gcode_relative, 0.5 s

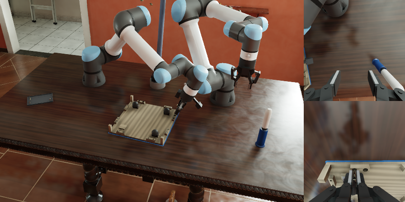R 327 193 62, -4 -37 -93, 100 -9 0, 6. L 329 504 276, 0 0 -100, 9 100 0, 56. Camera 1724 401 1075, -80 -20 -56, -25 97 1

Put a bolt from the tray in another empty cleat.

T1 G91 G1 X0.0 Y0.2 Z-12.4 A0.0 B0.0 C0.0 S0.3
